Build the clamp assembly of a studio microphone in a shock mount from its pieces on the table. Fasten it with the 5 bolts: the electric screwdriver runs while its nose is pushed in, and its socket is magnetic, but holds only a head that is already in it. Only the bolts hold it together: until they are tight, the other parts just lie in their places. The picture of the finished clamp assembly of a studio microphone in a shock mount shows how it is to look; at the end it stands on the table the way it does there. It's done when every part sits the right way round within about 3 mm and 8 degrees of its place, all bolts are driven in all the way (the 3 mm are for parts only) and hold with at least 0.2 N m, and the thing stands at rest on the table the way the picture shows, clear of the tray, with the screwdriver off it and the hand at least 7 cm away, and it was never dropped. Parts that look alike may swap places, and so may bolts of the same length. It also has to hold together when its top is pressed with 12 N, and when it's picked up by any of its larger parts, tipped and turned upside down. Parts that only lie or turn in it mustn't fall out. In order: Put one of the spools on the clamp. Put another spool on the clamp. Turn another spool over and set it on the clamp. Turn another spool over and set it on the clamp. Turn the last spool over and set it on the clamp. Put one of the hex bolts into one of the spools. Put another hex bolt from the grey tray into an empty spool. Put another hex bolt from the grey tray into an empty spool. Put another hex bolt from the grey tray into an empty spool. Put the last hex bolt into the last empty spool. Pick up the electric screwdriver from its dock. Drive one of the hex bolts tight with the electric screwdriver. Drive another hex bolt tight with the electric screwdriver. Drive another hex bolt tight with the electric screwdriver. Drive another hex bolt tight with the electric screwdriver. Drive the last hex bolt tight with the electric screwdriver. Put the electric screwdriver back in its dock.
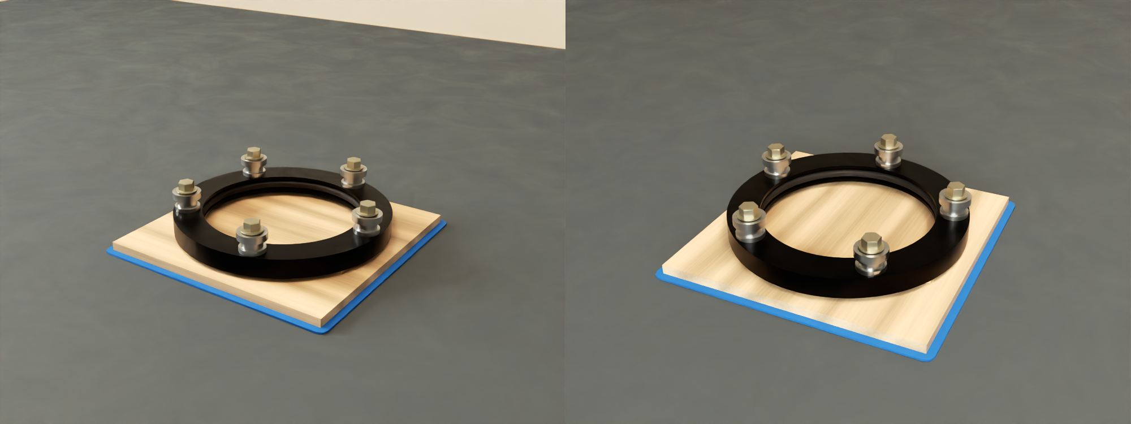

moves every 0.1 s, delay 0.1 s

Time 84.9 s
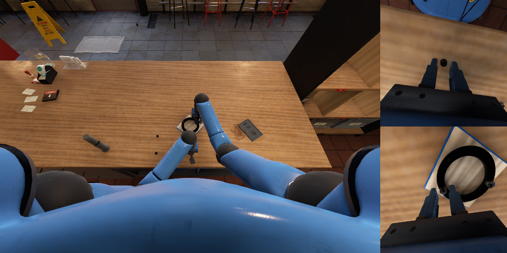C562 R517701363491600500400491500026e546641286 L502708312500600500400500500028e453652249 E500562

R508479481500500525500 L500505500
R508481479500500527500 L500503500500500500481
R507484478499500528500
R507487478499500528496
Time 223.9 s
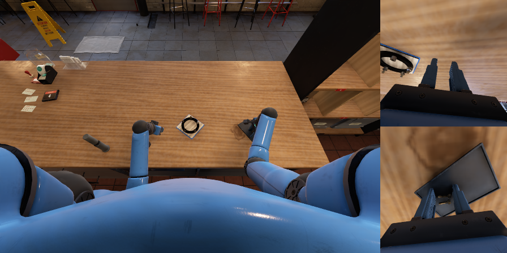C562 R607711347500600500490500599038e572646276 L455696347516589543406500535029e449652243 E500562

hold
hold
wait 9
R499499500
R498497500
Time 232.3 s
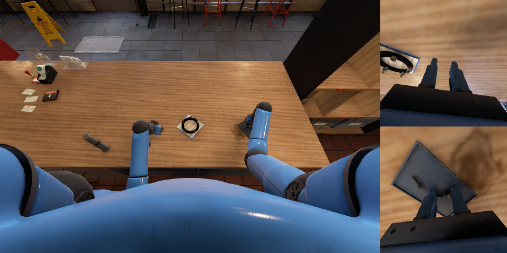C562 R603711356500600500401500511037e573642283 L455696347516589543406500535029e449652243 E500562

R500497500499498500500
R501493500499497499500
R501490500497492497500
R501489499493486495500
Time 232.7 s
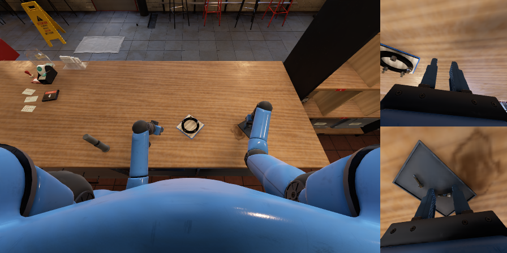C562 R603710356500600499400501509037e573642284 L455696347516589543406500535029e449652243 E500562

R502488500491481493500
R502488500490478492482
R501488500489477491500
R502488500489477491500
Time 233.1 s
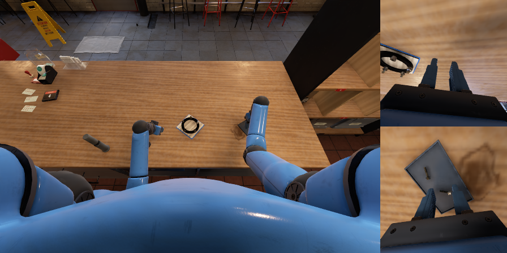C562 R604704356514598487403511477037e570640289 L455696347516589543406500535029e449652243 E500562

R502489501489477492500
R501490501489477492500
R501490501489477491500
R500490501489476491500
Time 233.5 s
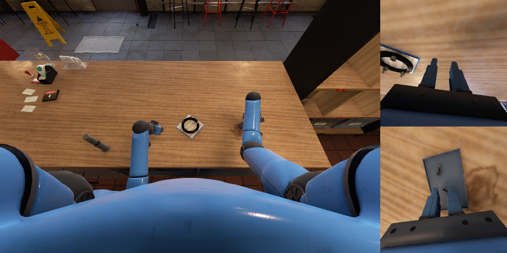C562 R604700356533592479420516442019e567639291 L455696347516589543406500535029e449652243 E500562

R498492501489476491500
R497495501489477491500
R497500501489477492500
R499506501490477492500
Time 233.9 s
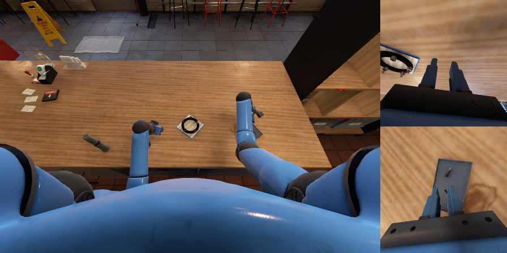C562 R604697357552583480448512416019e562640290 L455696347516589543406500535029e449652243 E500562

R500509502490478492500
R500509502491480492500
R500509501493484494500
R499509501494488496500
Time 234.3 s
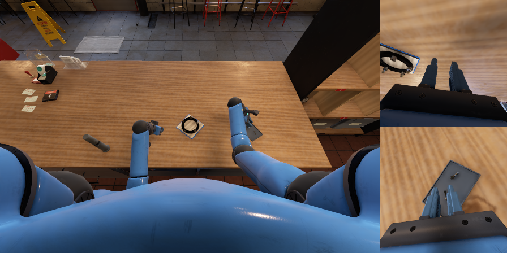C562 R603700358567573487478503402019e559642287 L455696347516589543406500535029e449652243 E500562

R499509501497493497500
R500510500
R500507499
hold
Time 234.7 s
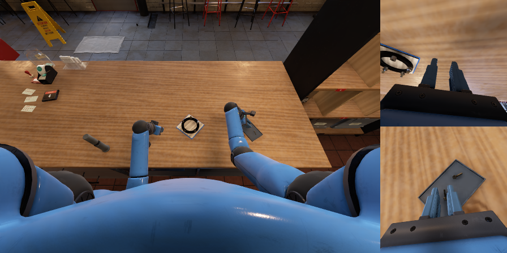C562 R603705358570570491487500401019e559642287 L455696347516589543406500535029e449652243 E500562

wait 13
R500500500
R500502500500499500500
R500504500
R500505499
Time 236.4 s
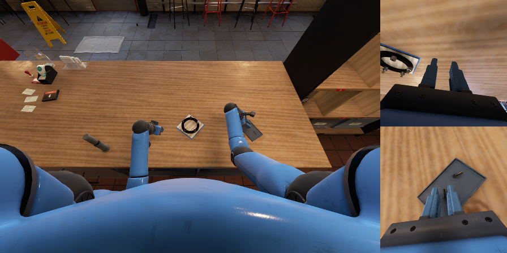C562 R603705358570571491487500401019e559642287 L455696347516589543406500535029e449652243 E500562

R500505500
R500505500
R500504500
R500503500
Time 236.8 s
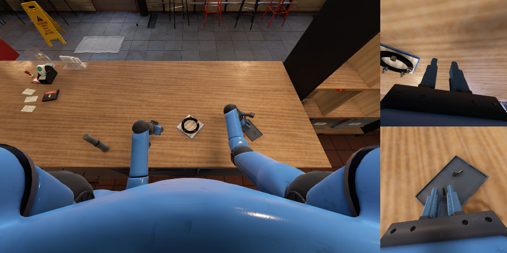C562 R603708358570570491488500401019e559642287 L455696347516589543406500535029e449652243 E500562

hold
R500501500
R500501500500500500481
hold
hold
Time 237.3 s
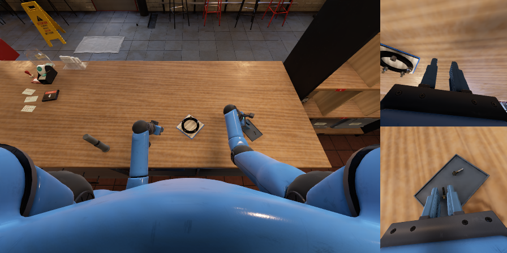C562 R603709358570570491488500401019e559641288 L455696347516589543406500535029e449652243 E500562

hold
hold
hold
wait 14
R500499500500499501500
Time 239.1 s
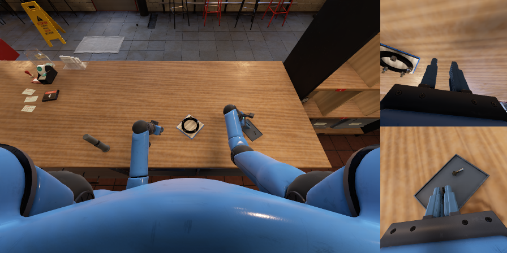C562 R603708358571570491488500401011e559641288 L455696347516589543406500535029e449652243 E500562

R500493500500500502500
R499485500501501503500
R493475499502501505500
R484469498502502508500
